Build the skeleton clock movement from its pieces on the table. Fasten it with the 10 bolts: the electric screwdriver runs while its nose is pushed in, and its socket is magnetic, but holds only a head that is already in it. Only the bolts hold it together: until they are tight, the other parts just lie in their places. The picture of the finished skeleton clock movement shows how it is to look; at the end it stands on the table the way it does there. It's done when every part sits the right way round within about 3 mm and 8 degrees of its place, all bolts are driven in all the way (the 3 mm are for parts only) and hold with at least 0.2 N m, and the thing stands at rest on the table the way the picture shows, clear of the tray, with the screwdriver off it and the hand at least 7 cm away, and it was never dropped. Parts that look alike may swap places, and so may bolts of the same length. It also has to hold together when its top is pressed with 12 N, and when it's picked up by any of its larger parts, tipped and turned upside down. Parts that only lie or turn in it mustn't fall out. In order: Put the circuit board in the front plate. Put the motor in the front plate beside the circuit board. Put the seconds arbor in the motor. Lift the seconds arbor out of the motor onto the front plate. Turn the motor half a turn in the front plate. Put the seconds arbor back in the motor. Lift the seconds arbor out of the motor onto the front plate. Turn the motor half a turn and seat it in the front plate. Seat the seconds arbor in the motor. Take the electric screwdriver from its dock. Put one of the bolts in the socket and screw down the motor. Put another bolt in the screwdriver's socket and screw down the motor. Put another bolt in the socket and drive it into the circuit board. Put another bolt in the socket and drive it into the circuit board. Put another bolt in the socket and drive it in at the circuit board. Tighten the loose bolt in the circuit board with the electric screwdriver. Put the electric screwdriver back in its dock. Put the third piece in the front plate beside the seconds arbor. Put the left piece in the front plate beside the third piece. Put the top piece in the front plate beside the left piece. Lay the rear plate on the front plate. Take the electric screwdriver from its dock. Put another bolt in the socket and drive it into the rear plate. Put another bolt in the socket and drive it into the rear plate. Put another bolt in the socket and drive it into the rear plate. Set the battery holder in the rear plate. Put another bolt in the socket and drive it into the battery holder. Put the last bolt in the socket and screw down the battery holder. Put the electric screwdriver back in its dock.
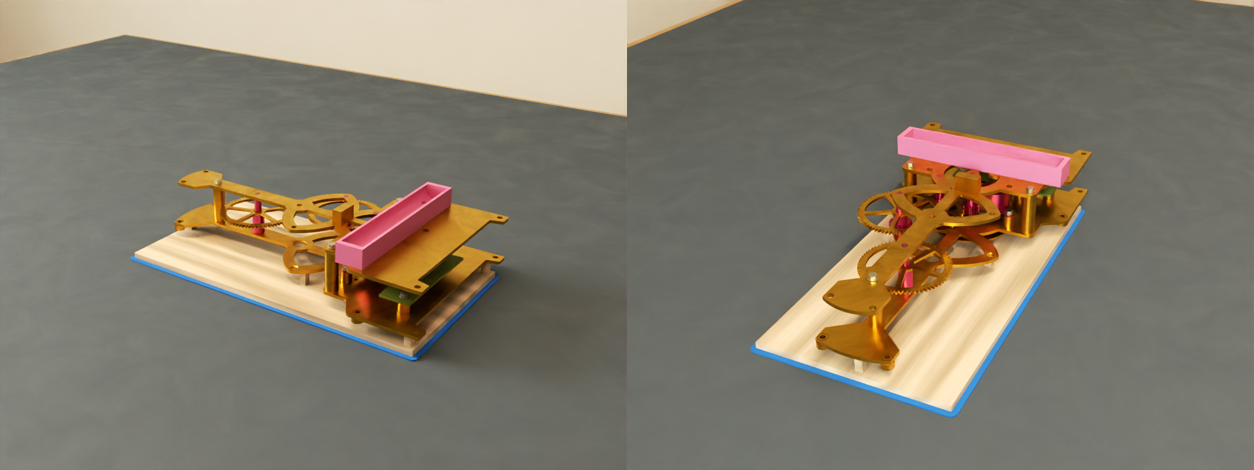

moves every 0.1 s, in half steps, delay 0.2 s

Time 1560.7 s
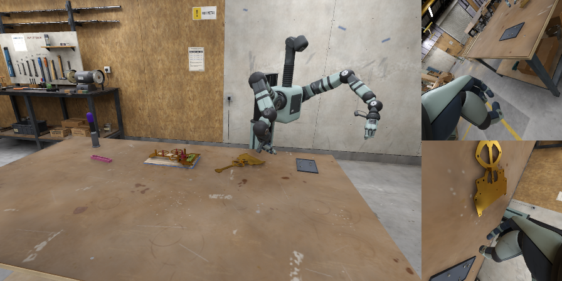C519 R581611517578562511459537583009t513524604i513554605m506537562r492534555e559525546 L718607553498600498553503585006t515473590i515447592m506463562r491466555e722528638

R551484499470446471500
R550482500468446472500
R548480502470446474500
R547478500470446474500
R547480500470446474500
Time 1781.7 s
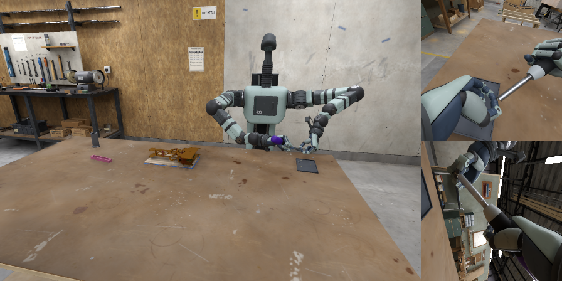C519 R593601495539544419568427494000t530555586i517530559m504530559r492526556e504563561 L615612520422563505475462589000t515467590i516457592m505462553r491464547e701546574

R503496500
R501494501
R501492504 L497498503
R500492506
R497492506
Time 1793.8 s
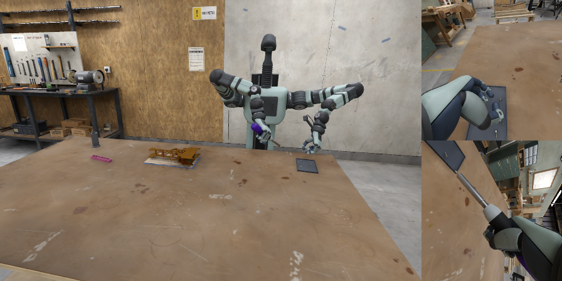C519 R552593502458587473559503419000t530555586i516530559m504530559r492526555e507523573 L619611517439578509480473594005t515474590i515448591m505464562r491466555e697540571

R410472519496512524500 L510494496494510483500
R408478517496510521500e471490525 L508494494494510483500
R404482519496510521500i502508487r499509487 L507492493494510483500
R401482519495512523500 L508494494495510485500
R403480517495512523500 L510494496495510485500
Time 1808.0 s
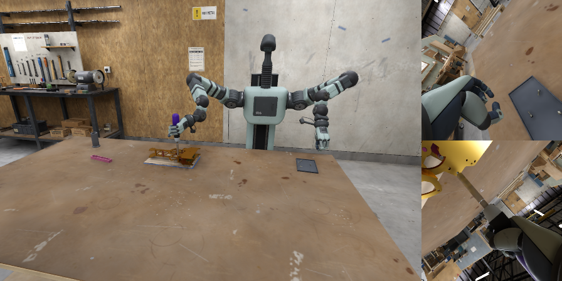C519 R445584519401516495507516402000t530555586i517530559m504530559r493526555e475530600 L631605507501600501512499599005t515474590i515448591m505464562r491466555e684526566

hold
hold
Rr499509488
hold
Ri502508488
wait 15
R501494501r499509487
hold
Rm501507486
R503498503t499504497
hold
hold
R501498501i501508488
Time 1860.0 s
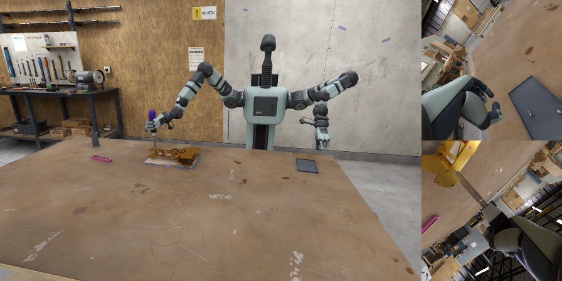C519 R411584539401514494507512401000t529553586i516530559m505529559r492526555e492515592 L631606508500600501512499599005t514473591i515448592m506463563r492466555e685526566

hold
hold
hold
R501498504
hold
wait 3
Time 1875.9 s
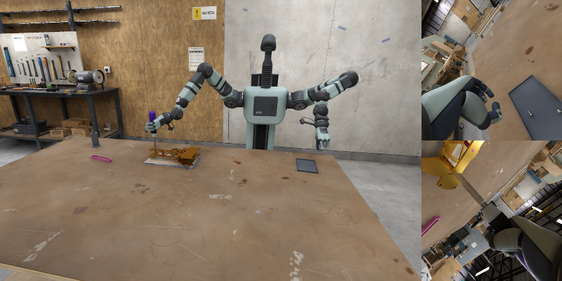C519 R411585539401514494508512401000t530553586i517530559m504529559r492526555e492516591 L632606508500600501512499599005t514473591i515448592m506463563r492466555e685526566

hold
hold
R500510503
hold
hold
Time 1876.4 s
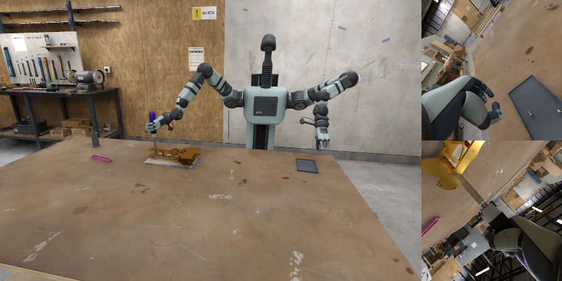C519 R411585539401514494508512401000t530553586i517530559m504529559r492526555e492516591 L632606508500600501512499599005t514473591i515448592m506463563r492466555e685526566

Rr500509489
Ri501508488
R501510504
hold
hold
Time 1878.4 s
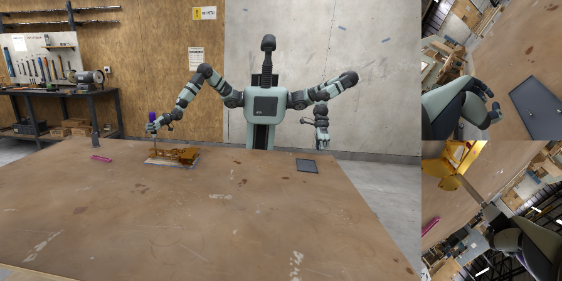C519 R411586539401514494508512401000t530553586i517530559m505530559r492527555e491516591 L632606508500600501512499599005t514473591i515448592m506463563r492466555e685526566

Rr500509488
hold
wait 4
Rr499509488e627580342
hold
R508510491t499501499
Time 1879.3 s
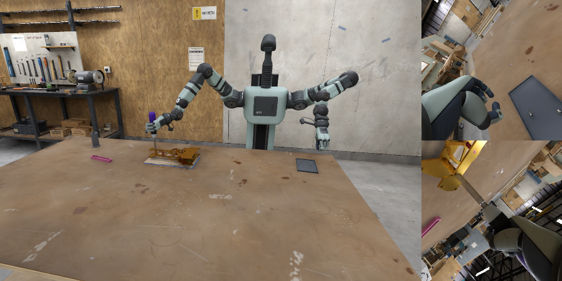C519 R410586541401515495507511401000t530554586i517530559m505530559r493526555e498519582 L631605508500600500512500599005t514473591i515448592m506463563r492466555e685526566

hold
hold
hold
hold
hold
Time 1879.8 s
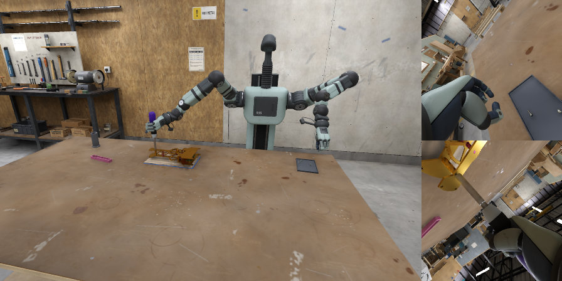C519 R411586540401514494508512401000t530553586i517530559m504530559r492526555e507526571 L632605508500600500512500599005t514473591i515448592m506463563r492466555e685526567

Rm501508489
hold
hold
hold
hold
hold
Rr500509488
hold
hold
hold
hold
hold
Rm500508489
hold
Ri501508488
hold
hold
Rt499502499
hold
hold
Rt499503499
hold
hold
hold
Rt498503498
hold
Rt498504498
Ri502507488
hold
hold
Rt499502499
Rt500501499
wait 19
Rm501508489
hold
hold
hold
hold
hold
hold
hold
Ri501508488
Rm500508489
hold
hold
hold
Rt498502499
Rt498503498
hold
hold
Rt498503498
hold
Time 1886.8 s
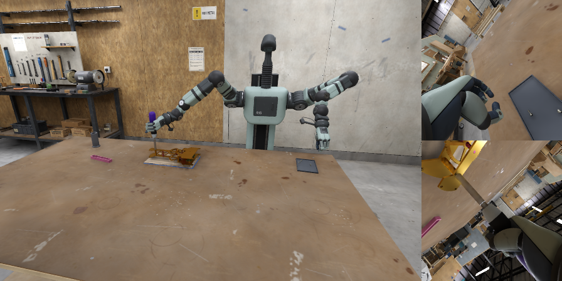C519 R411586539401514494507512401000t529554586i516530559m505529558r492526555e507526571 L632606508500600501512499599005t514473591i515448592m506463563r492466555e685526566

Rt499504498i502508488
Rt499502499
Rt500501500
hold
hold
hold
hold
hold
hold
hold
Rr499509489
hold
hold
hold
hold
hold
hold
hold
Rr500509489
hold
hold
hold
hold
hold
hold
hold
hold
hold
hold
hold
hold
hold
hold
hold
Rm501508490
hold
hold
hold
hold
hold
hold
hold
hold
hold
hold
hold
hold
hold
hold
Rm500508489
hold
Ri501508488
hold
hold
hold
hold
Rt499503498
hold
Rt498503498
hold
Rt498503498
Ri502508488
Rm500508490
hold
Rt500501499
Rt500501500
hold
hold
hold
hold
hold
hold
hold
Rm501508490
hold
hold
hold
hold
hold
hold
hold
hold
Rm500508489
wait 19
Ri501508488
Rm501508490
hold
hold
hold
Rt499503498
Rt498503498
hold
Rt498503498
Ri502508488
Rt499504498
Rt499503499
Rt500501499
hold
Rt499501499
hold
Rm500508489
hold
hold
hold
hold
hold
hold
hold
hold
hold
hold
hold
hold
hold
hold
Ri501508488
hold
hold
hold
Rt499502499
hold
Rt499503499
hold
hold
hold
Rt498504498
Ri502508488
hold
hold
Rt499502499
Rt500501499
hold
hold
hold
hold
hold
hold
R500494503 L497500503500504500500
R501472504 L494502506501510501500
R501442504 L495504509503518503500
R506412503500498500500m500508490 L496504513501524504500
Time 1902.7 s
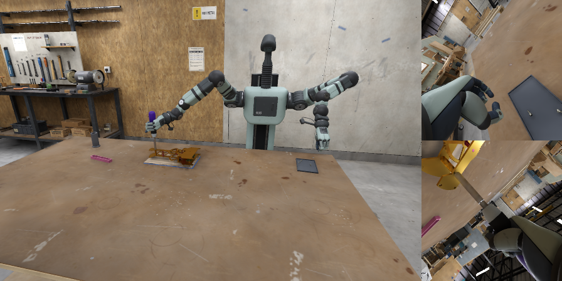C519 R411583540401514495507512401000t530553586i517530559m505529558r492526555e508524571 L630606508500600501517499599005t514473591i515448592m506463563r492466555e686527567

R535420498497490492500 L497506514503526506500
R569446489494480483500t498502499 L496506513503526506500
R586476480493474479500t498503499 L495508511503528506500
R591494474492472476500 L495508511503528506500
R594504471494470475500t499502499 L495508511503528506500
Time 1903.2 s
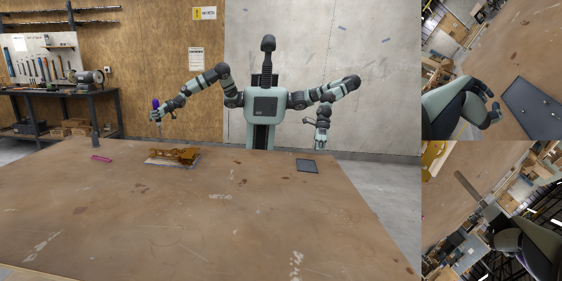C519 R423569536404523482520508402000t530553586i517530559m505529558r492526555e517513576 L629608511497600504538497592005t514473591i515448592m506463563r492466555e692532570

R596506470494468475500 L493508513503528506500
R596510470492468473500 L493508516503528506500
R596510470492470473500 L493510516504528504500
R597510471492468473500 L495510514504528504500
R596510473492468473500i501508488 L493508513503528506500
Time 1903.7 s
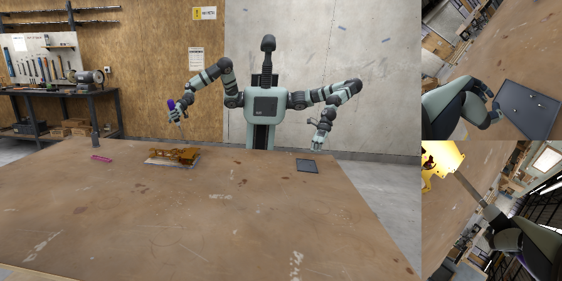C519 R449572527420541455546494412000t530553587i517530559m505529558r493526555e519508581 L627610514494599509561497579005t514473591i515448592m506463563r492466555e695536572

R594508477492470473500e476488522 L495508514503528506500
R593506478492470473500e465484530 L495508514503528506500
R591504477492468473500e457488536 L492508514503528506500
R593506473494468475500e461500523 L492510514504528504500
R594506468494468475500e459506516 L493510513504528504500
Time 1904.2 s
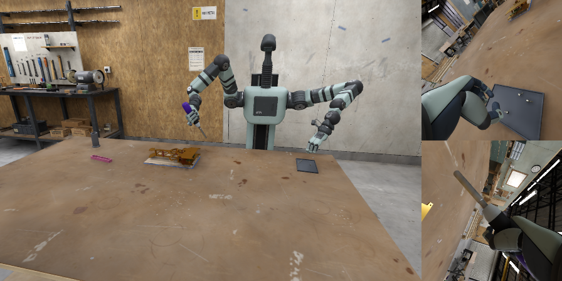C519 R477575518450552431567473431000t530553586i517530559m505529558r493526555e513504588 L625613518492599514582498558005t514473591i515448592m506463563r492466555e696538571

R596504467494470475500t499503498e462512505 L496508513503526506500
R593506467492470473500e456520502 L495508514503528506500
R593508467494470475500e457530492 L496508516501528504500
R590508470494470475500t498503498e455538490 L493508516504528504500
R591508474494470475500t498504498e459544480 L493506513504528504500
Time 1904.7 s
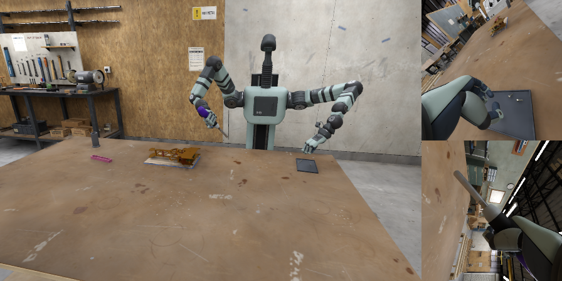C519 R501577509480555419575455451000t530554586i517530559m505529558r493526555e502508590 L624616521493598519593500537005t514473591i515448592m506463563r492466555e694539568

R590510476494470475500e457552475 L490508513503528506500
R590506473492468476500t499502499 L490510513503526506500
R591506471492468476500e472566462 L490512513504526504500
R593510473494470475500t500501499 L493516513503526503500
R577506477494476477500e485566464 L495520509500518503500
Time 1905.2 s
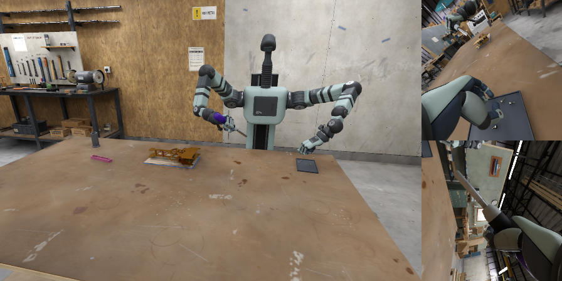C519 R527579500516549415573436476000t529554586i516530559m505529558r493526555e493522583 L621618524494597524599503512005t514473591i515448592m506463563r492466555e689539562

R562502482495480482500m501508489r499509488e491554472 L499520504
R542498488497486489500t499502499 L500516503
R534500491498488493500 L501512501
R517498497499494496500 L501508501
R504500501500498497500t498503499m500508490
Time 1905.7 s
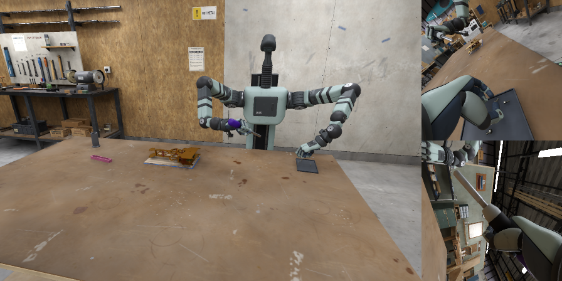C519 R543580494537542417566425491000t530553586i517530559m505529558r492526554e492534576 L621623525495597525600504504005t514473591i515448592m506463563r492466555e686541559

Ri501508489
Rr499509489
R500498503501500501500
Rt498504498
hold
hold
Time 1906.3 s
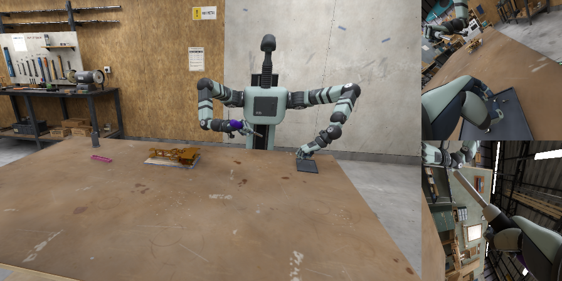C519 R543581494538542417565424492000t529554586i516530559m505529558r492526554e492535575 L621624525495597525600504504005t514473591i515448592m506463563r492466555e686541559

R500496503
Rt499504497
Ri502508489
hold
Rt498505497
Rt499502499
Rt500501500m500508490
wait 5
Rr500509489
hold
hold
hold
L500498503500502500500
L500502506500506500500
L499506510500512500500
L499510516501520499500
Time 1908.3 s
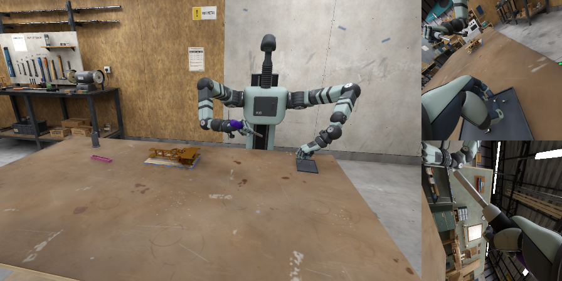C519 R543581494538542417565424492000t530553587i517530559m505529558r493526554e492535575 L621624525495597525600504502005t514473591i515448592m506463563r492466555e686541559

L499512518501522499500
L497516514500516500500
Ri501508488 L497516509500510500500
Rm500509491r499509489
L500502503
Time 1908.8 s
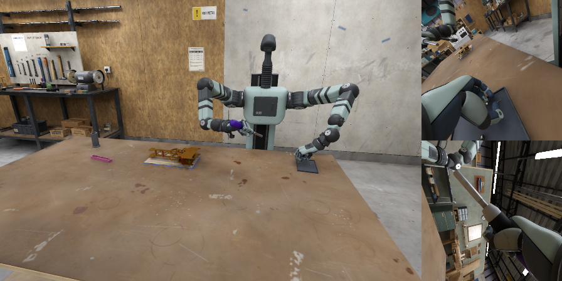C519 R543581494538542417565424492000t530553587i517530559m505529558r493526554e492535575 L621629529500596526599504487005t514473591i515448592m506463563r492466555e681542555

hold
Rt498502498
hold
Rt498503498 L501500501
Rt499502499m500508490 L501504501
Rr499509490
L500504503
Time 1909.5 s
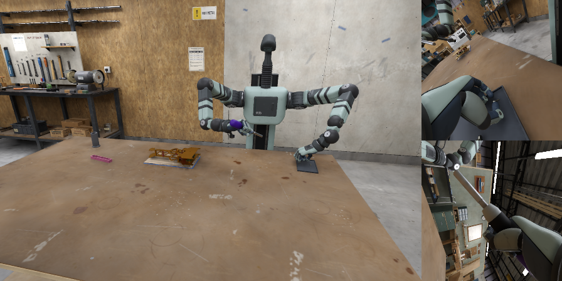C519 R543581494538542417565424492000t529554586i517530559m505530559r492526554e492535575 L621629529500597526599504487005t514473591i515448592m506463563r492466555e681542555

hold
Rr499509489 L500502503
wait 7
Lt500496500i500504500
Lt500495500i500505500
Ri501508489m500508489 Li501505500
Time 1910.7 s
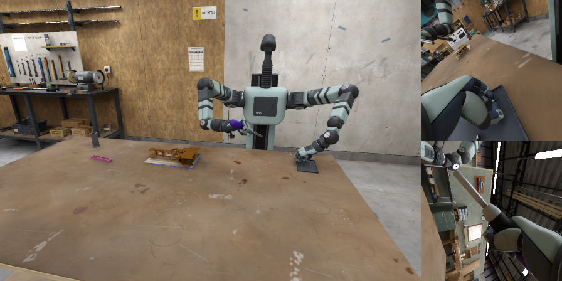C519 R543581494538542417565424492000t529554586i516530559m504530559r492527555e492535575 L621630529500597526599504487003t515471590i515450592m506463563r492466555e681542555

Rr500509489 Lt500497500i501505500
Lt500498500i501505500
Lt500501499i500501499
Lt500497499i500504498m500500498r500500498
Lt500496498i500504497m500500497
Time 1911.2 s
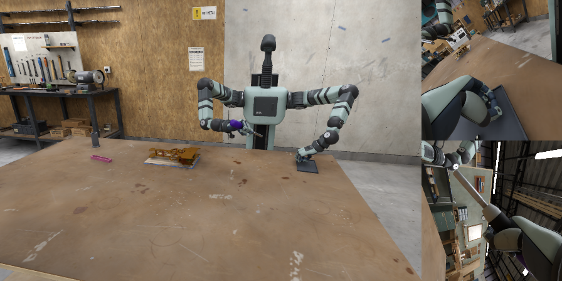C519 R543581494538542417565424492000t529554586i516530559m504529558r493527555e492535575 L621630529500596526599504487000t515468590i516455591m506463563r492466555e681542555

Rt499503499 Lr500500497
Li501504498m500500497
Rr499509488 Lr500500498
Lm500500497r500500498
Lr500500498
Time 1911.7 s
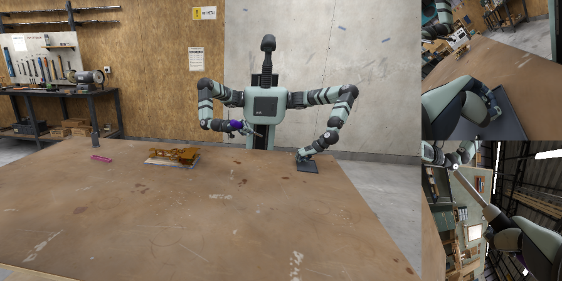C519 R543581494538542417565424492000t529554586i516530559m504529558r493527555e492535575 L621630529500597526599504487000t515467590i516456591m506463558r492466552e681542555

Rt499504498 Lm500500497r500500498
Lr500499498
Rt498504497i502508489 L500494503m500500498r500499498
L500484503m500500498
L500480500500502500500r500499499
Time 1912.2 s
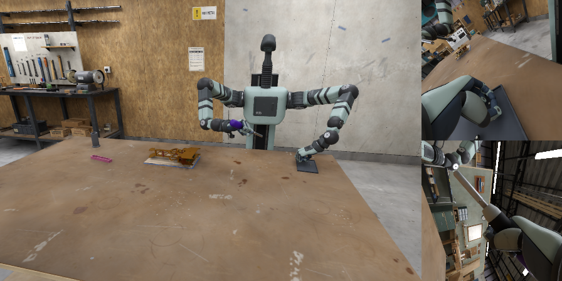C519 R543581494538542417565424492000t529554586i516530559m504529558r492526554e492535575 L621630529500597526599504487000t515467590i516456591m506463555r492465549e681542555

Rt499502499 L500484494500508500500i500503498m500499498r500499499
Rt500501500 L500490489500512500500t501496498
L500496483500516500500r500499499
L501498479500520500500
Rm501508490 L502500474500522500500
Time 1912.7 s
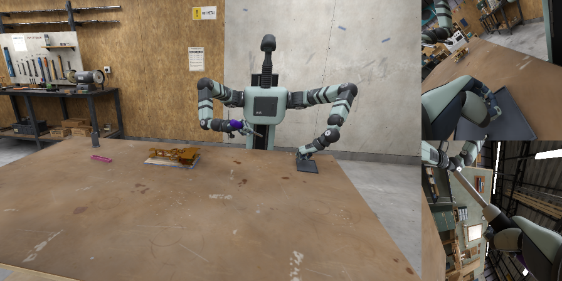C519 R543581494538542417565424492000t530554586i517530559m504529558r492526554e492535575 L621627526502596526598504479000t515467590i516456591m506462552r492464547e677540553

L501498473500522500500
L501498473500522500500
Ri501508488 L501498473497524500500
Rm500508490 L502498474499524501500
L502498477500522500500
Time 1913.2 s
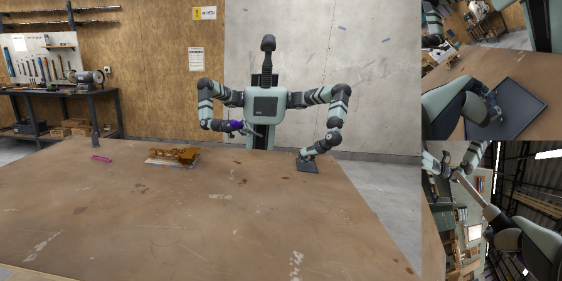C519 R543581494538542417565424492000t530553587i517530559m505529558r492526554e492535575 L621627517508597525590504456000t515467590i516456591m506462552r492464547e665541547

L500500480500518500500
Rt498502498 L501500484500516500500
L500498489500512500500
Rt498503498 L500498492499510501500
L503502494497508500500
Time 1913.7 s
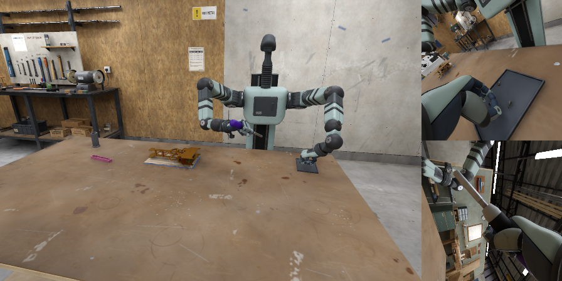C519 R543581494538542417565424492000t529554586i517530559m505529558r492526554e492535575 L621627513511597524583504444000t515467590i516456591m506462552r492464547e655543543

L501506496499506499500
Rm500508490 L501510499
Rt498503498 L501512501
L500510503
Rt498504498 L500506503
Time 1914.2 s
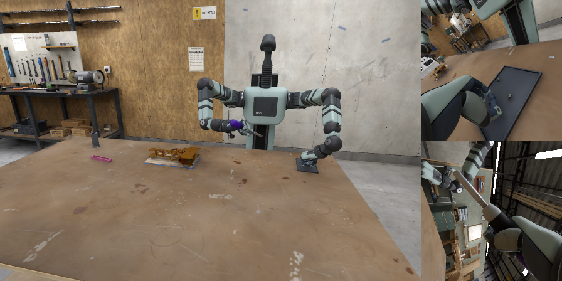C519 R543581494538542417565424492000t529554586i516530559m505529558r492526554e492535575 L622629511512597523580504440000t515467590i516456591m506462552r492464547e652545542

Rt500502499r499509489
Rt500501500
hold
Ri502508489
Rt499502499r500509489 Lt500497499i500502499
Lt500499500i500501500
Lt500501500i500499500
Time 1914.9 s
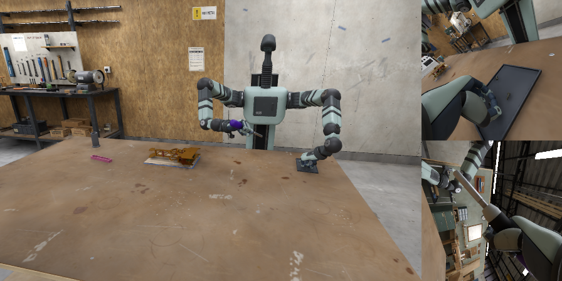C519 R543581494538542417565424492000t530553586i517530559m505529558r492526554e492535575 L621630511512597523580504441000t515467590i516456591m506462552r492464547e652546542

hold
Lt500502500i500499500
Lt500504500i499495500m500501503r500501503
Ri501508489r499509489 Lt500506500i499493500m500502506r500501504
Lt500504500i499494500m500501507r500501504
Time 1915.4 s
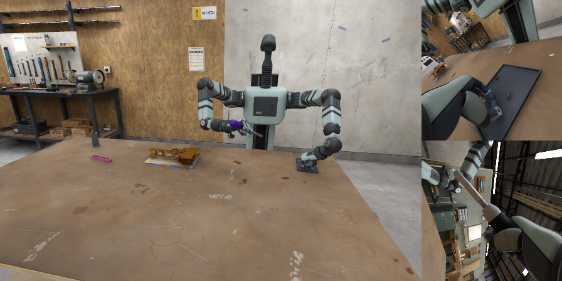C519 R543581494538542417565424492000t530553586i517530559m505529558r493526554e492535575 L621630511512597523580504441000t515469590i516454591m506462553r492464547e652546542

Lt500502501m500500506r500501505
Li500498501r500501504
Lm499500503r500501504
hold
hold
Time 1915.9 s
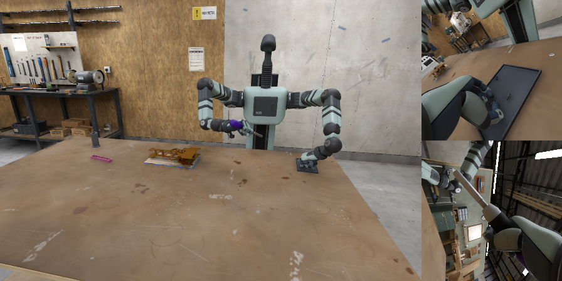C519 R543581494538542417565424492000t530553586i517530559m505529558r492526554e492535575 L622630511512597523580504441005t515473591i515448592m505463562r492466555e652546542

Rt499503498
Rt498503498
hold
Rt498504498
Rt499502499
hold
Rt500501499 L501488501501496501500
L503474500501490501500
L503474500499472501500
L503486503497450500500
Rt499502499 L507496504500436500500
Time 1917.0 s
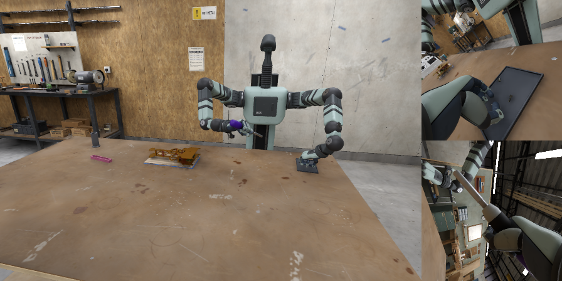C519 R543581494538542417565424492000t530553586i517530559m505529558r492526554e492535575 L621626511508597524588504454005t515473591i515447592m505464562r492466556e657544544

L507498504500432500500
Rt498503499 L504498504500432500500e589518541
L504496504500430500500
L504496504500430500500
Rt499502499 L504494504499430501500
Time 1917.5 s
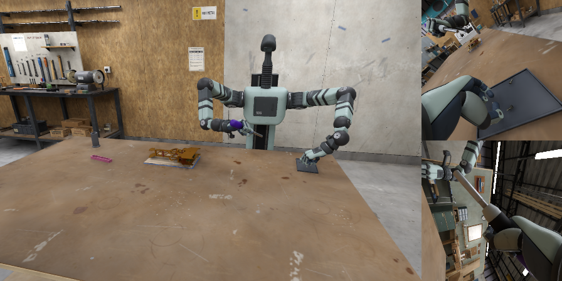C519 R543581494538542417565424492000t529554586i517530559m505529558r492526554e492535575 L623626511492597525599504516005t515473591i515447592m505464562r492466556e681546554

L504496504499430501500
L501496504499430501500
Rt500501499 L501496504500430500500
L503496506500430500500
Rt499502499 L503496506499430499500e517510519
